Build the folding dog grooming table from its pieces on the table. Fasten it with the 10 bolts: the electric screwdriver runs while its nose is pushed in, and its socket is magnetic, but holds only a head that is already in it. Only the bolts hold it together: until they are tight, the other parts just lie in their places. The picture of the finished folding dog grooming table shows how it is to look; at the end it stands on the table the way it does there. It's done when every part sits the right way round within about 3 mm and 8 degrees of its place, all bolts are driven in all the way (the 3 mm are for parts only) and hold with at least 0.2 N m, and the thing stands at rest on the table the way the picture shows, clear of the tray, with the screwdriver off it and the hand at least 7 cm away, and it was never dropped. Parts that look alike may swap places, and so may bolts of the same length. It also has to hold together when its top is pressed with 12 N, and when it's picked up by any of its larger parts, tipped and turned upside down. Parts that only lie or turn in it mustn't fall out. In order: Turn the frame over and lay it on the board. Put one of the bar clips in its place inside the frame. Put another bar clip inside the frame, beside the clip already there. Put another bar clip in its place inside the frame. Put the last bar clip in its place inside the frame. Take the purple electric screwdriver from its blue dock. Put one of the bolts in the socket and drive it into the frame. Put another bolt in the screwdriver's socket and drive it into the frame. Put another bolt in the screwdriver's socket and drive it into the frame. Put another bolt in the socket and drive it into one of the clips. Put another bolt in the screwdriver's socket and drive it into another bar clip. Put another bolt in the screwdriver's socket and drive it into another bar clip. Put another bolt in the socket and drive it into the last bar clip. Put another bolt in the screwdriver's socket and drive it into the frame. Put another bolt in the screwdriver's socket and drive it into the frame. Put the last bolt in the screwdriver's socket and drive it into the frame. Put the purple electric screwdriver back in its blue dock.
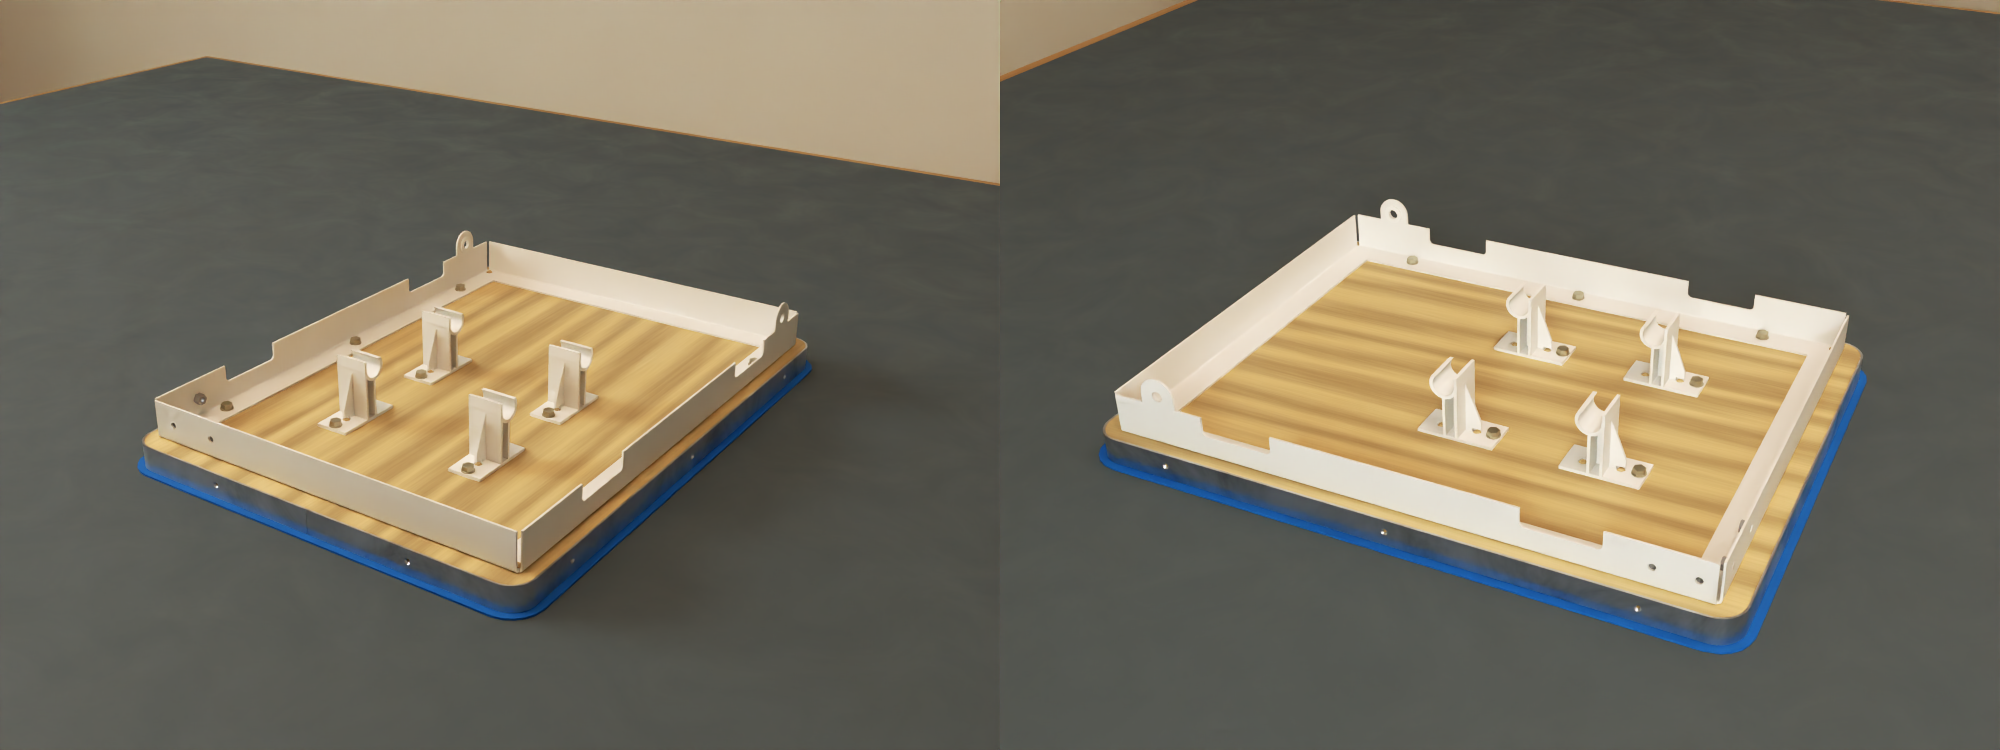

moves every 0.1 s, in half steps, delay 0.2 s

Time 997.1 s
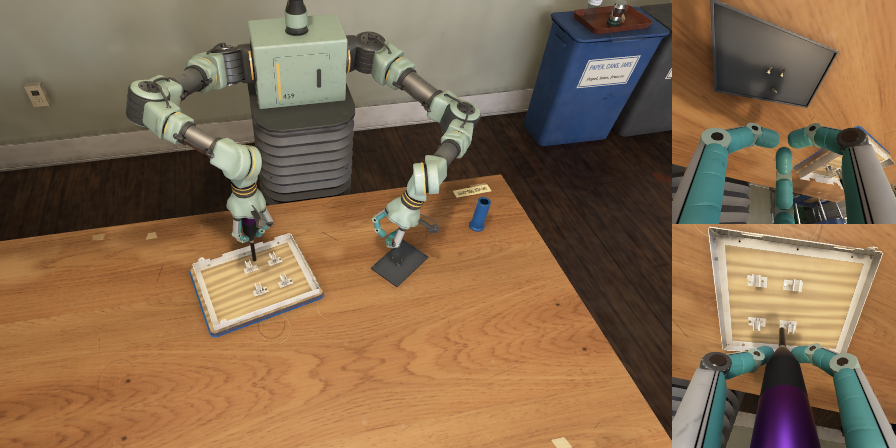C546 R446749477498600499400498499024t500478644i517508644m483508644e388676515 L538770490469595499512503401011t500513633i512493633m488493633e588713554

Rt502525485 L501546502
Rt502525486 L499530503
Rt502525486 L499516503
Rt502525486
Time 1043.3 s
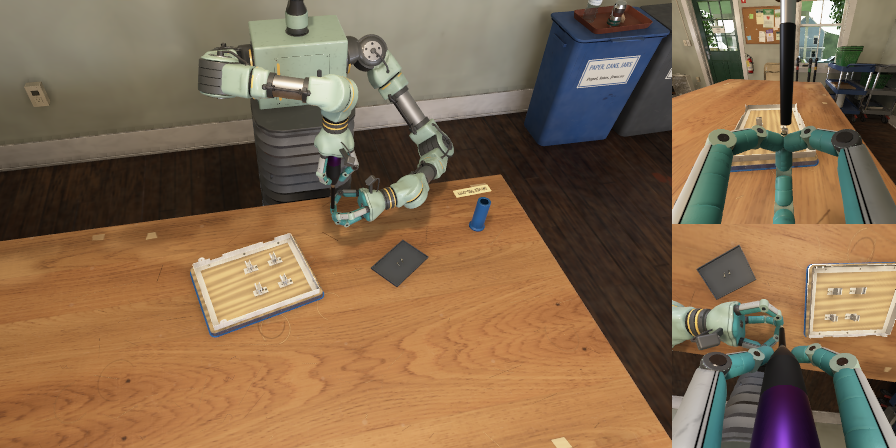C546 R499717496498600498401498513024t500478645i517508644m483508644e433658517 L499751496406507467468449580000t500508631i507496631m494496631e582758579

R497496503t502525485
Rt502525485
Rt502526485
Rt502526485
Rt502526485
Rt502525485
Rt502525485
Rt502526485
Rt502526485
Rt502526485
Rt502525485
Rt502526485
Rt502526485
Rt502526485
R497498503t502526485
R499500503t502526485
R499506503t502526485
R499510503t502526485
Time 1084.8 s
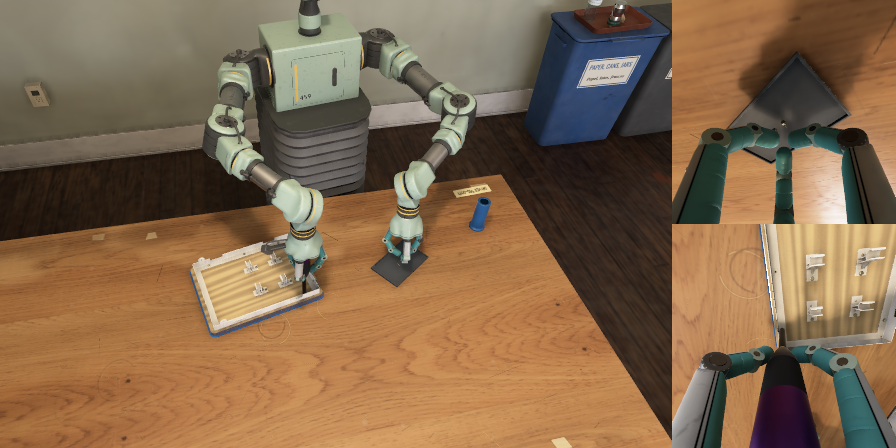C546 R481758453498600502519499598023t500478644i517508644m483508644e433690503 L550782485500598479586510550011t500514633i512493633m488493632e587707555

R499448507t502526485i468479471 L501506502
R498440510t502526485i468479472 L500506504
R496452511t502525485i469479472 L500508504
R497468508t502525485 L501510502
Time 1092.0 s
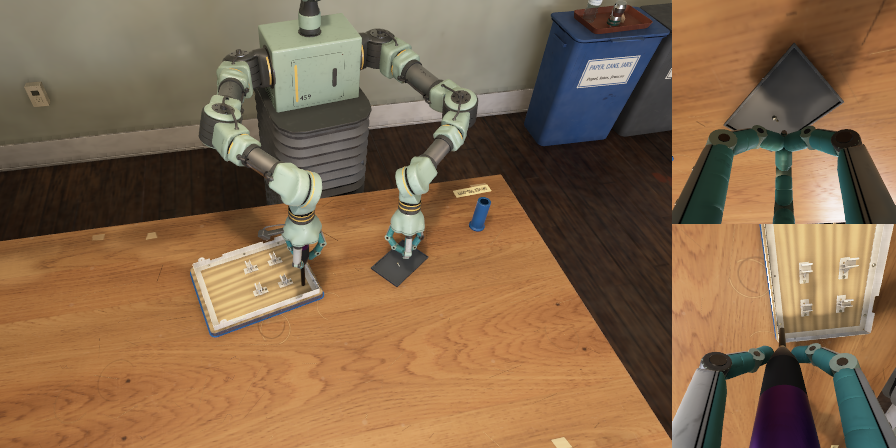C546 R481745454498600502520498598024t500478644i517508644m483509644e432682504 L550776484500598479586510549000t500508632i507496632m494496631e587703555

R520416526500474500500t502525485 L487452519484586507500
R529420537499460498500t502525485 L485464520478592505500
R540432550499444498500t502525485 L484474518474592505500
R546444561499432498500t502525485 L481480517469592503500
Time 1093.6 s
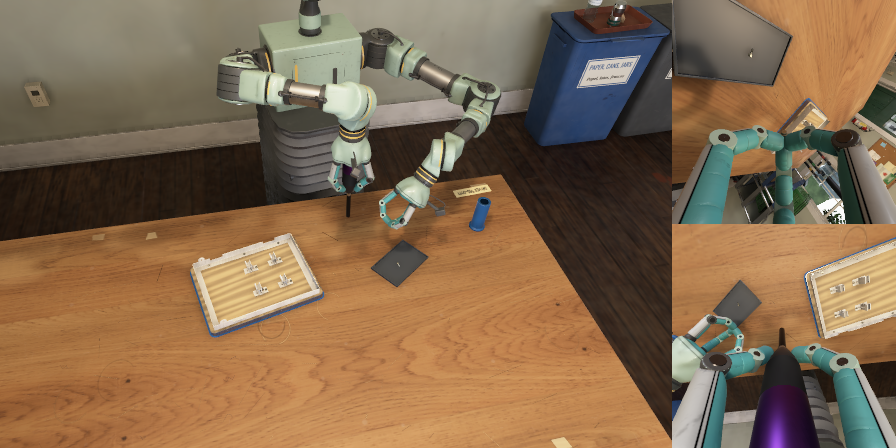C546 R510714488499600500407499537024t500478644i517508644m483509644e445658513 L537757493442571460518464409000t500508632i507496632m494496631e608711577

R552482563500426500500t502525485 L482492519423558490500
R544492555500436500500t502525485 L482492519421556489500
R528508538500458500500t502525485 L481494517418552488500
R511520519499478498500t502525485 L479492516416548487500
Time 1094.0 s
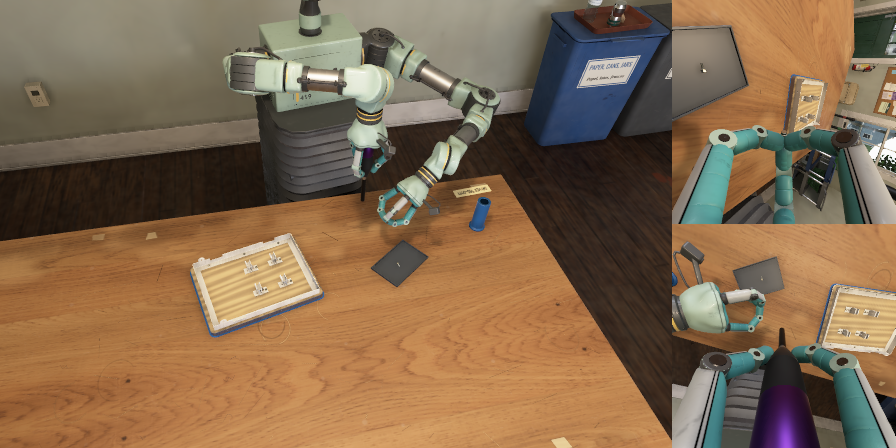C546 R520710499499600499400498491024t500478644i517508644m483509644e452655516 L534755495430557457483428433000t500508632i507496632m494496631e610719582

R501522506t502525485 L477492517414544488500
R496516502t502525485 L477492517411540487500
R496508502t502525485 L477492517409536487500
R497502503500500500500t502525485 L477492517408530486500
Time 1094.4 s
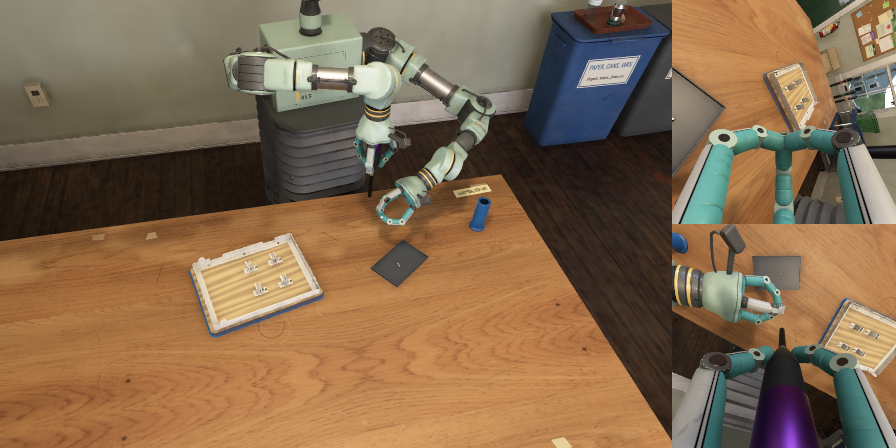C546 R524713504499600498404498472024t500478644i517508644m483509644e455656516 L531754498421541455463409482000t500508632i507496632m494496631e609730587

R497500503t502525485 L479492518407526486500
R497498503t502525485 L479492516411522487500
R497498503t502525485 L482492514420516487500
Rt502525485 L485492511434510490500
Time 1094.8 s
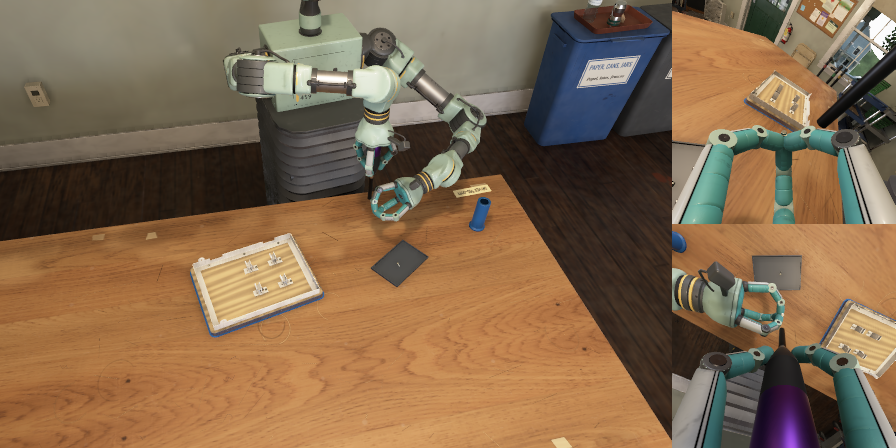C546 R524715504499600498404499472024t500478644i517508644m483509644e455657516 L527753501415523453457419539000t500508632i507496632m494496631e606743592

Rt502525485 L488494507451506493500
Rt502525485 L492496506470504496500
Rt502525485 L493496503
Rt502525485
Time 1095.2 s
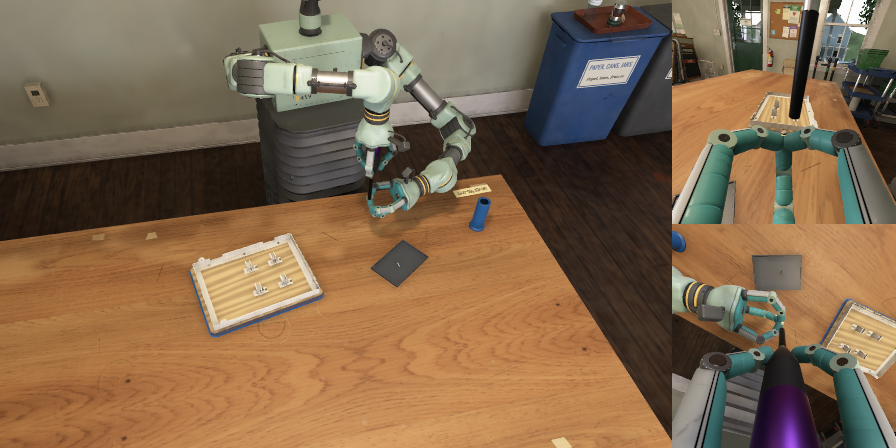C546 R524715504499600498404499472024t500478644i517508644m483509644e455657516 L525752502412509453456445571000t500508632i507496632m494496631e601753596

R496496502t502525485 L496496502498500501500
Rt502525485
Rt502525485
Rt502525485
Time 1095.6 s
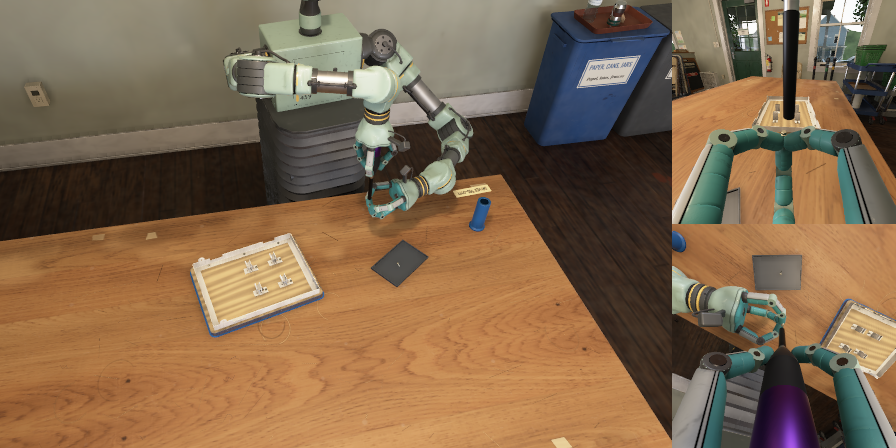C546 R524715504499600498404499472024t500478644i517508644m483509644e455657516 L524751503412507453456450575000t500508632i507496632m494496631e599754596

Rt502525485
Rt502525485
Rt502525485
Rt502525485
Rt502525485
Rt502525485
Rt502525485
Rt502525485
Rt502525485
Rt502525485
Rt502525485
Rt502525485
Rt502525485
Rt502525485
Rt502525485
Rt502525485
Rt502525485
Rt502525485
Rt502525485
Rt502525485
Rt502525486
Rt502525486
Rt502525485
Rt502525485
Rt502525485
Rt502525486
Rt502525486
Rt502525485
Rt502525485
Rt502525485
Rt502525486
Rt502525486
Rt502525485
Rt502525485
Rt502525486
Rt502525486
Rt502525485
Rt502525485
Rt502525486
Rt502525486
Rt502525486
Rt502525485
Rt502525485
Rt502525486
Rt502525486
Rt502525486
Rt502525485
Rt502525485
Rt502525486
Rt502525486i469478472
Rt502525486
Rt502525485
Rt502525485
Rt502525485
Rt502525485
Rt502525485
Rt502525485
Rt502525485
Rt502525486
Rt502525486
Rt502525485
Rt502525485
Rt502525485
Rt502525486
Rt502525486
Rt502525485
Rt502525485
Rt502525485
Rt502525486
Rt502525486
Rt502525485
Rt502525485
Rt502525485
Rt502525486
Rt502525486
Rt502525485
Rt502525485
Rt502525485
Rt502525486
Rt502525486
Rt502525485
Rt502525485
Rt502525485
Rt502525486
Rt502525486
Rt502525485
Rt502525485
Rt502525485
Rt502525486
Rt502525486
Rt502525485
Rt502525485
Rt502525485
Rt502525486
Rt502525486
Rt502525485
Rt502525485
Rt502525485
Rt502525486
Rt502525486
Rt502525485i469479472
Rt502525485
Rt502525486
Rt502525486
Rt502525486
Rt502525486
Rt502525486
Rt502525486
Rt502525486
Rt502525486
Rt502525486
Rt502525486
Rt502525486
Rt502525486
Rt502525486
Rt502525486
Rt502525486
Rt502525486
Rt502525486
Rt502525486
R499500498t502525486
R500506496t502525486
R502510495t502525486
R499508498t502525486
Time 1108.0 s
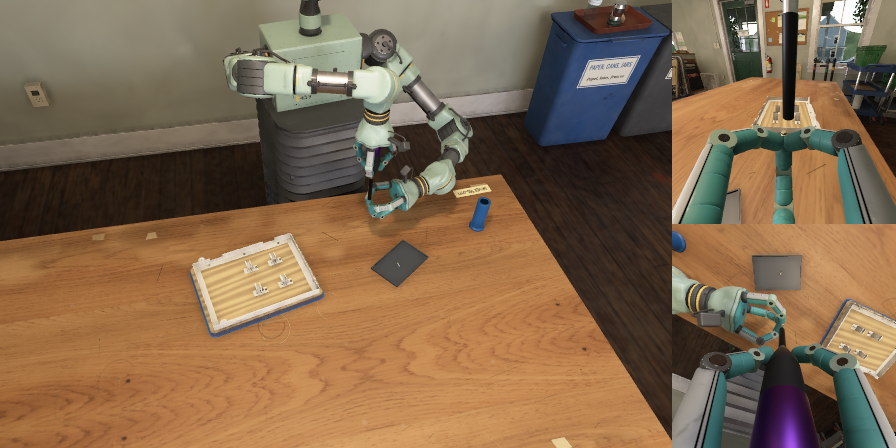C546 R524715503499600498404499472024t500478645i517508644m483509644e455657516 L524751503412507453457450575000t500508632i507496632m494496631e599754596

R498510501t502525486
R495512504t502525486
R495512504t502525486
Rt502525486
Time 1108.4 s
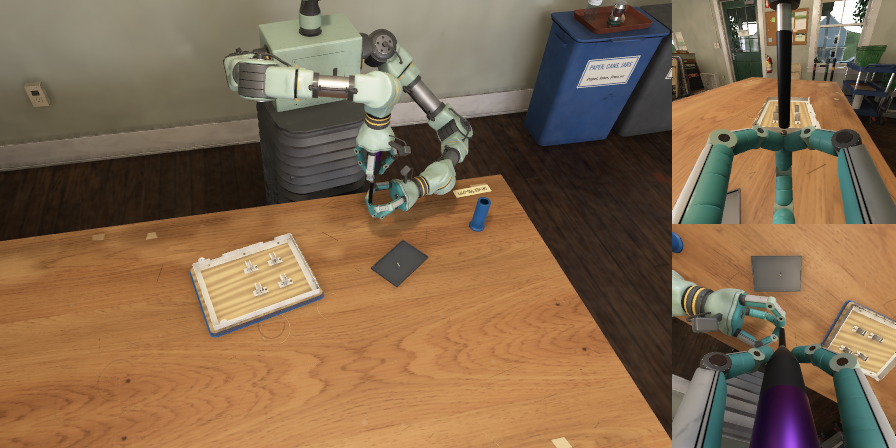C546 R525718503499600498404499472024t500478645i517508644m483509644e455658515 L524751503412507453457450575000t500508632i507496632m494496631e599754596

Rt502525486
Rt502525486
Rt502525485m523486484
Rt502525485
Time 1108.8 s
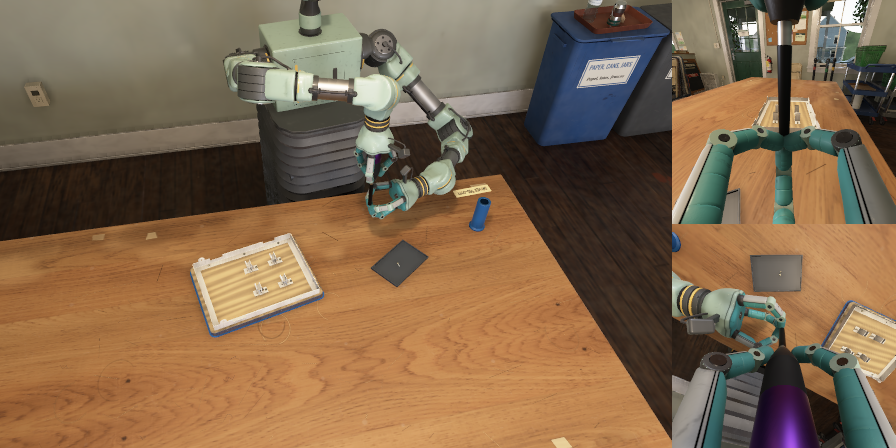C546 R525720503499600498404499472024t500478645i517508644m483509644e455660515 L524751503412507453457450575000t500508632i507496632m494496631e599754596

Rt502525485
Rt502525485
Rt502525486
Rt502525485
Rt502525485
Rt502525485
Rt502525486
Rt502525485
Rt502525485
Rt502525485
R496496502t502525485
R496498502t502525485
Rt502525486
Rt502525486i469478472
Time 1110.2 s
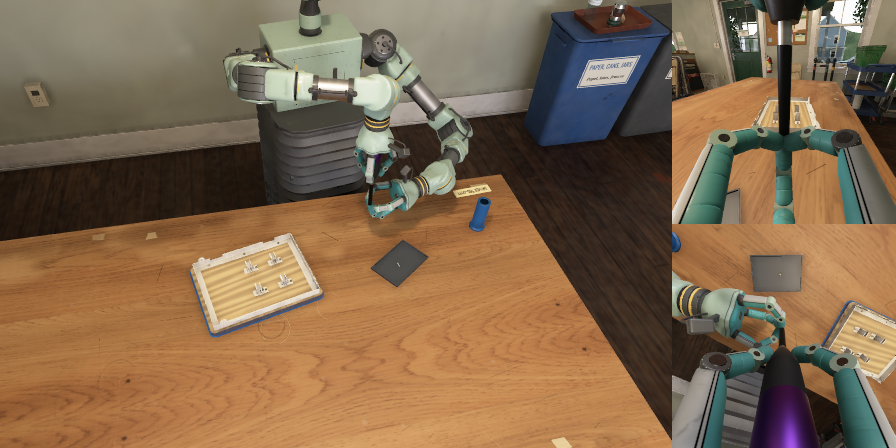C546 R525720503499600498404499472024t500478644i517508644m483508644e455660515 L524751503412507453457450575000t500508632i507496632m494496631e599754596

R496492502t502525486
R496488502t502525486
R496482502t502525485 Lt500497499
R497480503t502525485
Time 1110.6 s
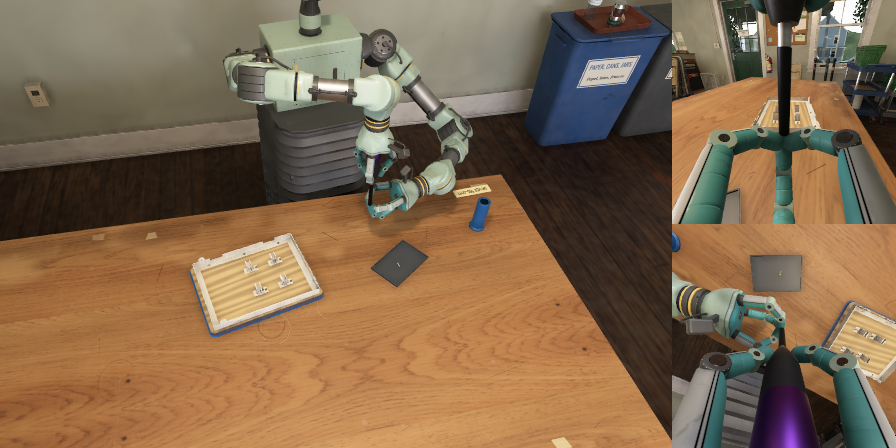C546 R525720503499600498404499472024t500478645i517508644m483508644e455660514 L524751503412507453457450575000t500508632i507496632m494496631e599754596

R497478503t502525486 Lm503502498
R495478504t502525485 Lt500497498i495503497m504503497
R493480505t502525485 Lt500496498i494503496m505503497
R496502502t502525485 Lt500496497i493504495m506504496
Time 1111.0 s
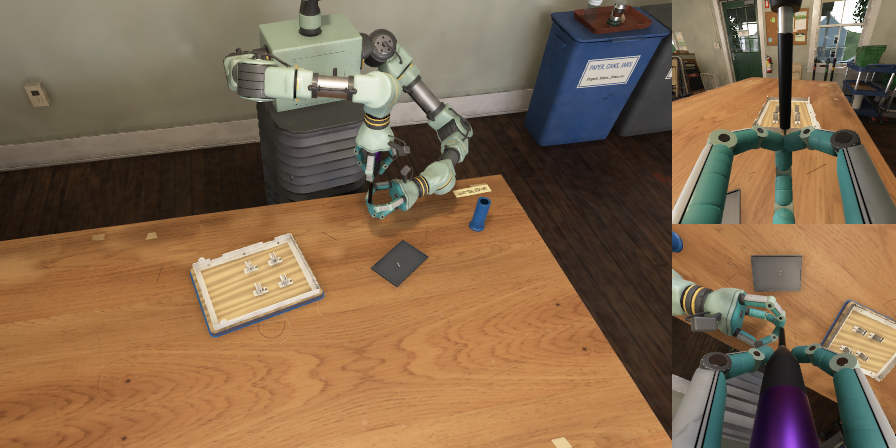C546 R524717503499600498404499472024t500478645i517508644m483508644e455658515 L524751503412507453457450575000t500507632i507496632m494496631e599754596

Rt502525485 Lt500495497
Rt502525485
Rt502525485
Rt502525485
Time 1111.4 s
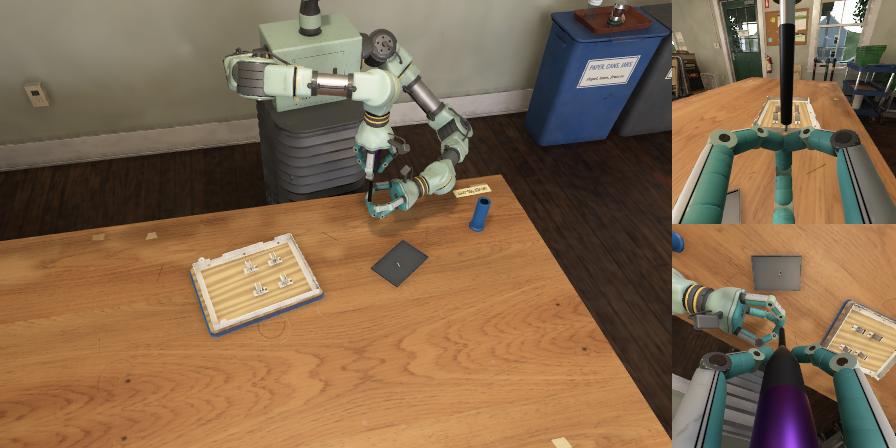C546 R524717503499600498404499472024t500478644i517508644m483508644e455658515 L524751503412507453457450575000t500507632i507496632m494496631e599754596

R497494503t502525485
Rt502525485
Rt502525485
Rt502525485
Rt502525485
